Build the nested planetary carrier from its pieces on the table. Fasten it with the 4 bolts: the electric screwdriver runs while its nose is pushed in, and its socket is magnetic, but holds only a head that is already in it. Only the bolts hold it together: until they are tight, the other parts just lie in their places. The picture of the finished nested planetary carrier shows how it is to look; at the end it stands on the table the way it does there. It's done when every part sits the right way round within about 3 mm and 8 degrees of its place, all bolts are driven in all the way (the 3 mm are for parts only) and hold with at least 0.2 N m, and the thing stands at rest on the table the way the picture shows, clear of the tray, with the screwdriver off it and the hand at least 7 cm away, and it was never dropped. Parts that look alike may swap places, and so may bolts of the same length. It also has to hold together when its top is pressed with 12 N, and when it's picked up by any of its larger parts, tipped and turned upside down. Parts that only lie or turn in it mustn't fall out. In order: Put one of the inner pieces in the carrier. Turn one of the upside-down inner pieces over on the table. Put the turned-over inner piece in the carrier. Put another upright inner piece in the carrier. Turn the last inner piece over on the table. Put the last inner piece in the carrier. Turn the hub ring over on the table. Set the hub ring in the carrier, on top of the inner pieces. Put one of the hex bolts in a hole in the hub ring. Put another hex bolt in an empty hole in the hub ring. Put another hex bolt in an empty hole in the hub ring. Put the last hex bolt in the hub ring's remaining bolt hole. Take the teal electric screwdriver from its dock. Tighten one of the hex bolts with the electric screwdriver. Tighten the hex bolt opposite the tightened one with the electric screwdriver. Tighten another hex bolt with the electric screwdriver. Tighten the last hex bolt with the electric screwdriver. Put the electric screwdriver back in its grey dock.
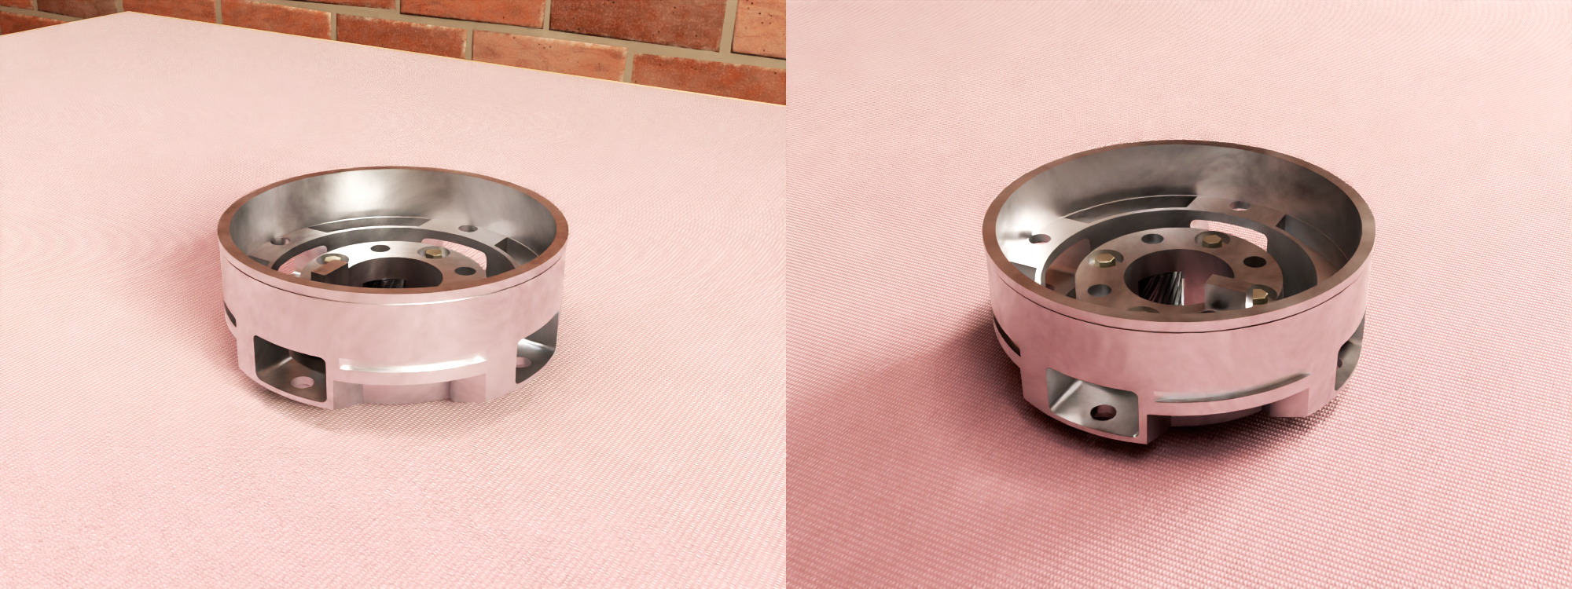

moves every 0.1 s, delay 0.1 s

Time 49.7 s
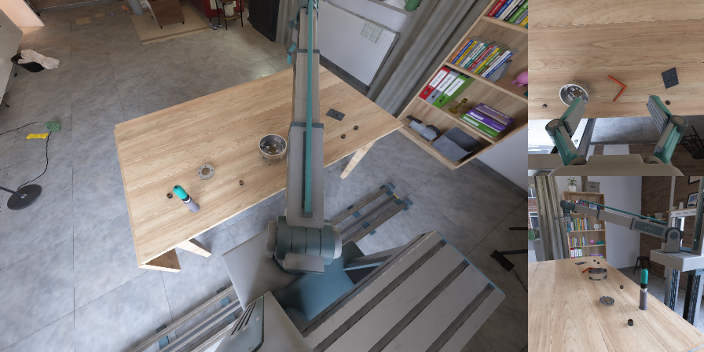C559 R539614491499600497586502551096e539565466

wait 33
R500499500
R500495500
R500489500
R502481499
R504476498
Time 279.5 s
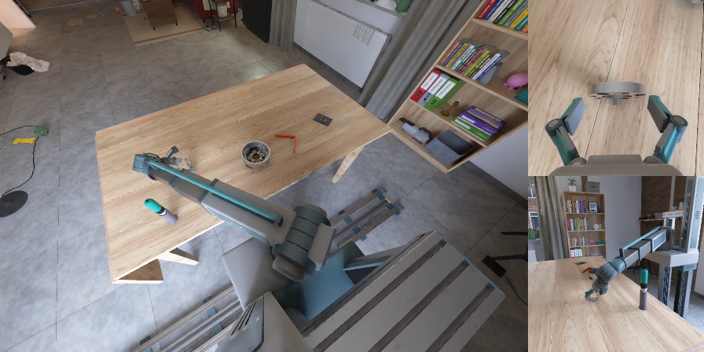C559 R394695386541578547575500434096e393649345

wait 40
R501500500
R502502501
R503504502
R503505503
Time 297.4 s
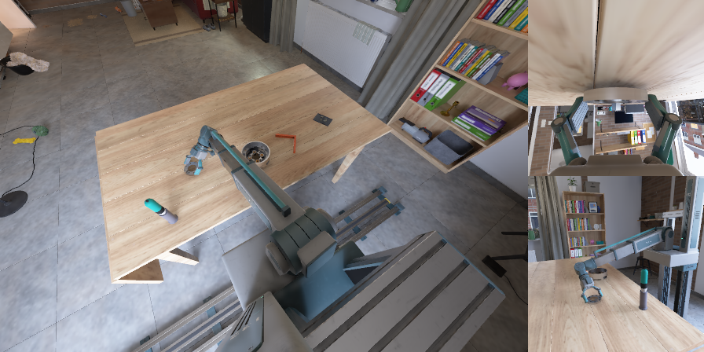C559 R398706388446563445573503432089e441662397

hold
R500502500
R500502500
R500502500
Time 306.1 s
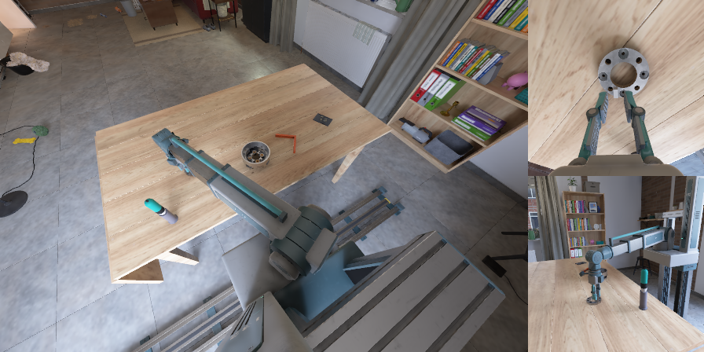C559 R391696383498600499597502476027e413637365

R500500500500500500503
R500500500500500500503
R500500500500500500495
hold
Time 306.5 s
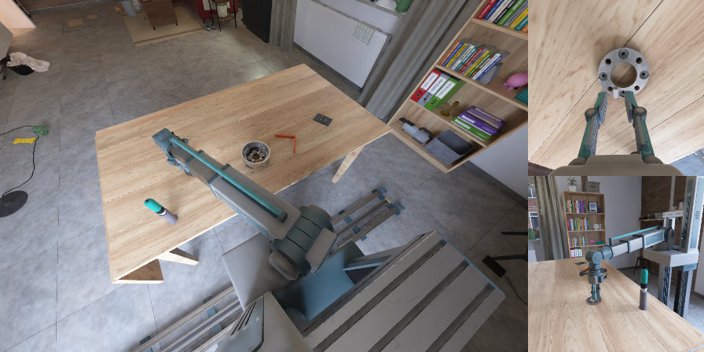C559 R391696383498600499597502476029e413637365

hold
R500500500500500500505
hold
hold
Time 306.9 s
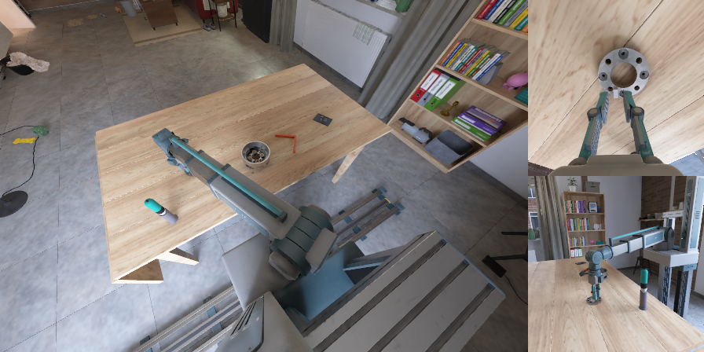C559 R391696383498600499597502476024e413637365

hold
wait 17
R500502500
R499505499
R499509499
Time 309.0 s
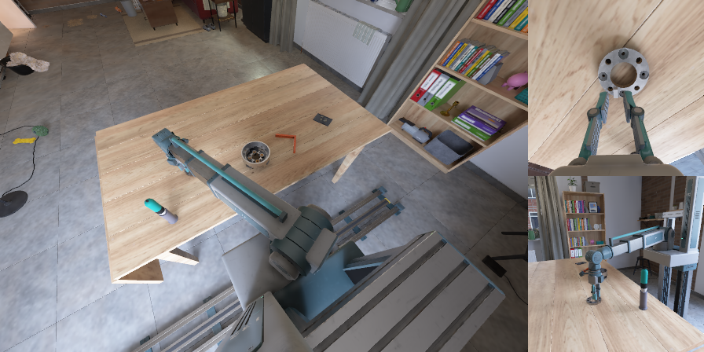C559 R391696383498600499597502476025e413638365

R499513500
R500514500
R500513500
R500509500
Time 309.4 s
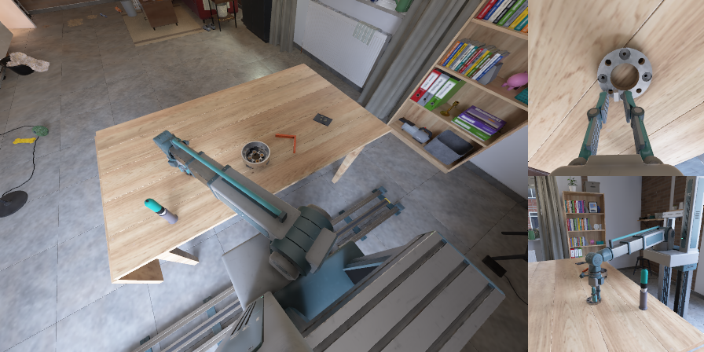C559 R391700382498600499597502476025e412641365

hold
hold
R500501500500500500476
hold
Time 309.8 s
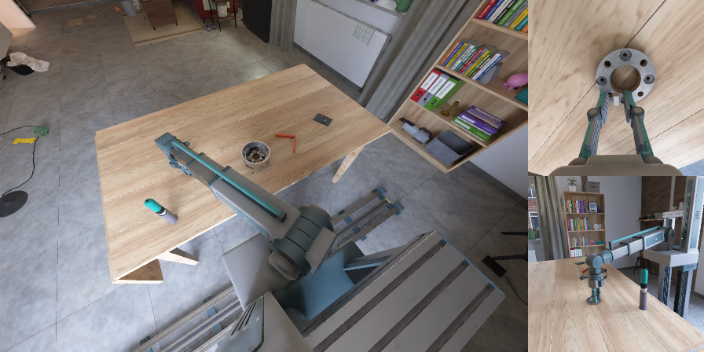C559 R391701382498600499597502476025e412642365

hold
hold
hold
hold
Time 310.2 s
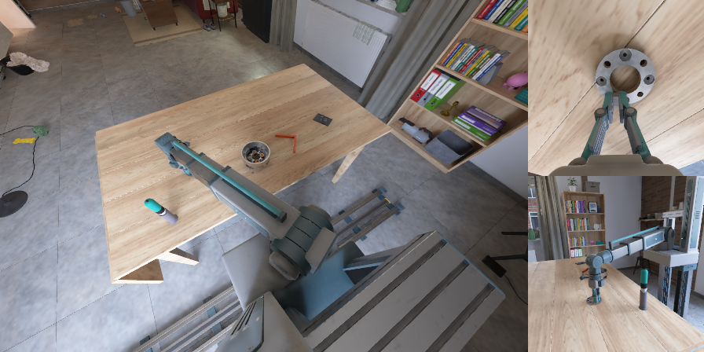C559 R391701382498600499597502476008e412642365

hold
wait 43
R500498500
R500494500
R500487500
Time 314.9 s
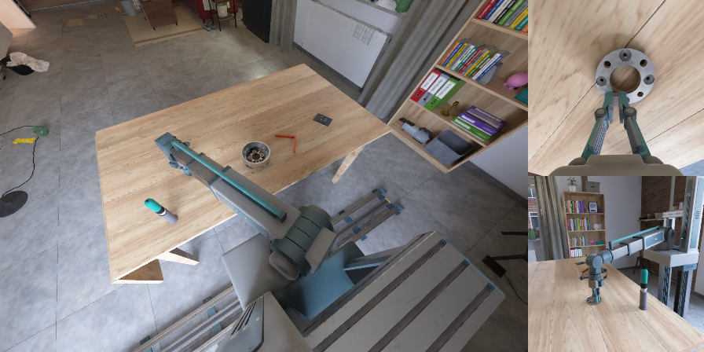C559 R391701382498600499597502476007e412642365

R503475500500499500500
R508465502500497500500
R520461504500492500500
R533463507500487500500
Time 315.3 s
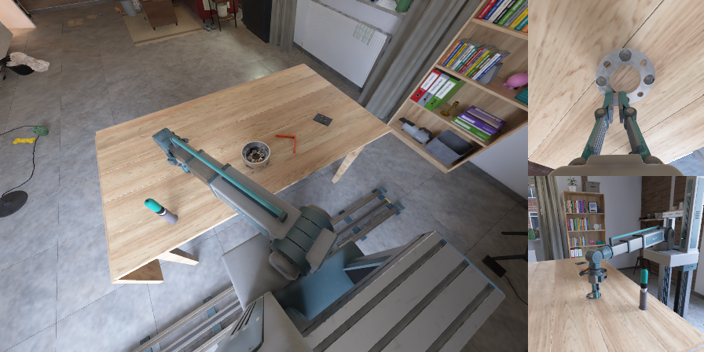C559 R393692383497600499598502479007e415634365

R546469509500482500500
R554474511500478500500
R559479512500476499500
R562483512501475499500
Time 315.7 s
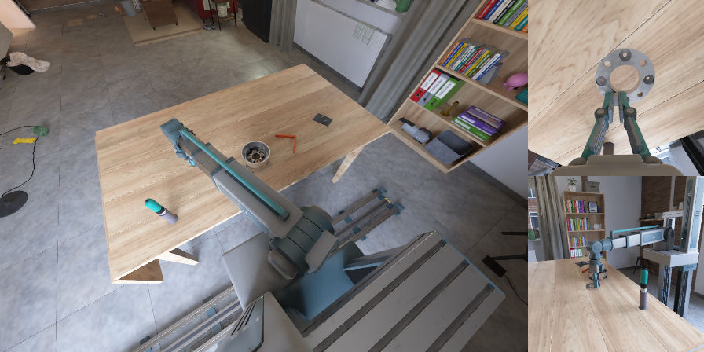C559 R409683386497600498600503501007e429626367

R564487511501475499500
R566492510501475500500
R566497510500475500500
R566499511500475499500
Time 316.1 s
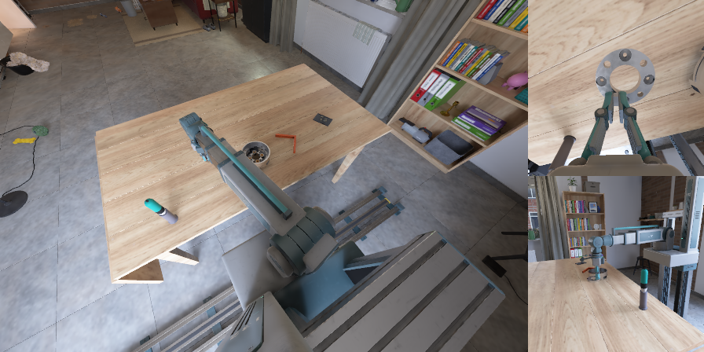C559 R429679389498600498596503529007e448623368

R566499512500475499500
R567498512501475499500
R566498511501476499500
R566498510501476499500
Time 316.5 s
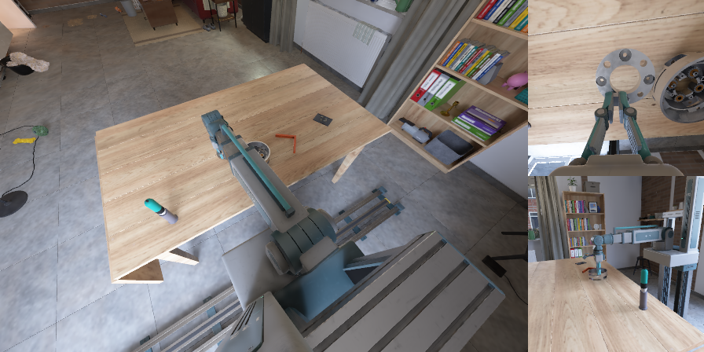C559 R450679392499600497584502554007e466623370

R565499510500475499500
R564499510500475499500
R564499510500475500500
R562499510501476500500
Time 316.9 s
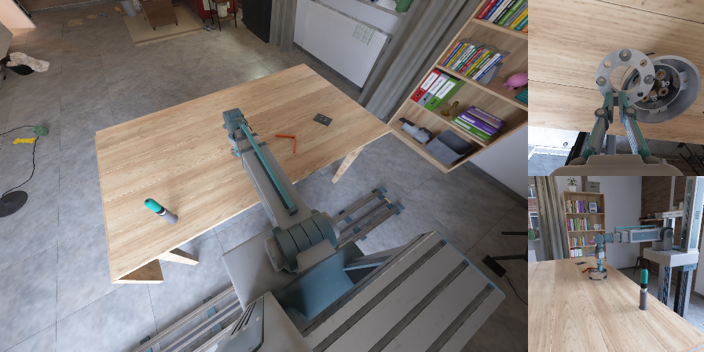C559 R471679395500600497567502574007e484623372

R557499509501479499500
R548499508501482499500
R536500506500487499500
R524500504500492499500
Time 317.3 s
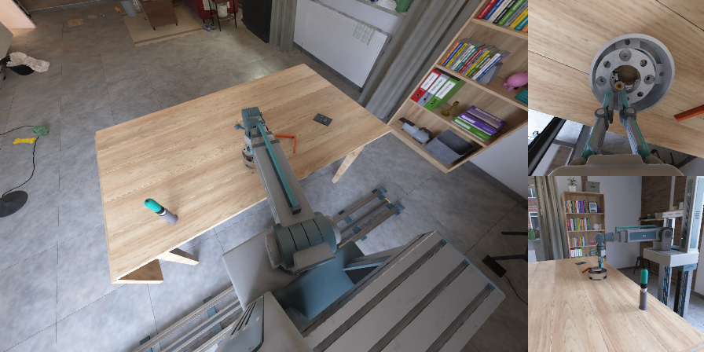C559 R487679397500600498549502587007e497623374

R513500502
R506500500500498500500
hold
hold
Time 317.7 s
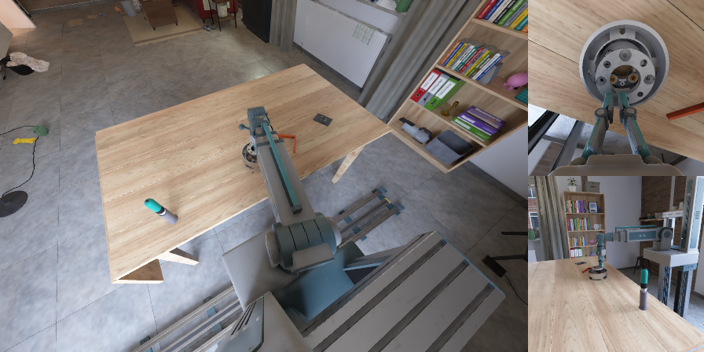C559 R491679397501600497546502589007e500623374

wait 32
R500502500
R500505501
R500512501501500500500
R500520500
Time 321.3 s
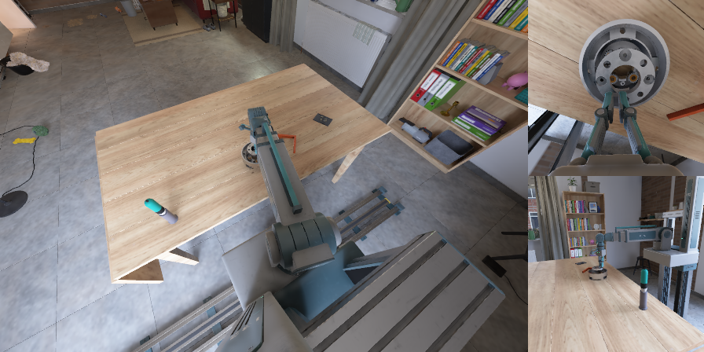C559 R491680397501600497546502589007e500624374

R500525500
R500528500
R500524500
R500518500
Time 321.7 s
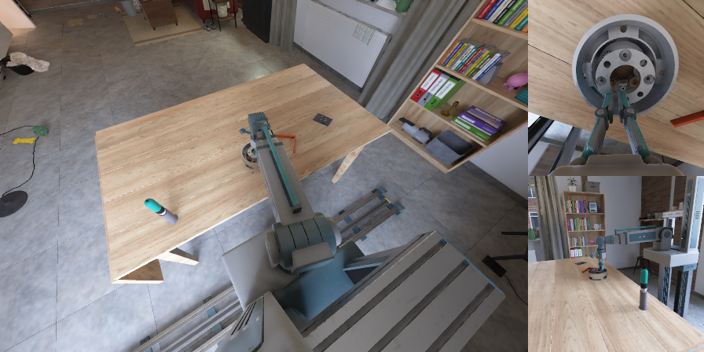C559 R491688397501600498546501589007e500631374

R500511500
hold
hold
hold
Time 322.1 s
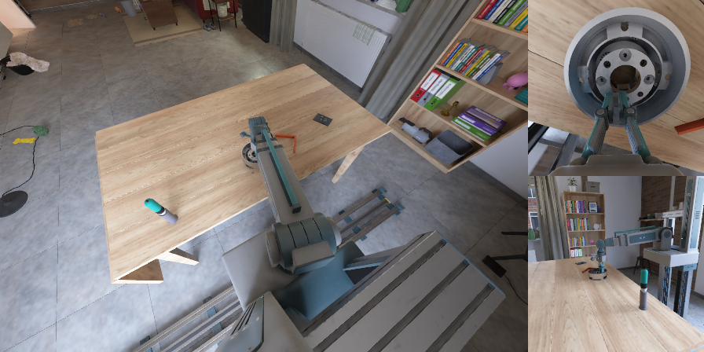C559 R491692397501600498546501589007e500633374

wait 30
R500501500
R500502500
R500503500
R501503500
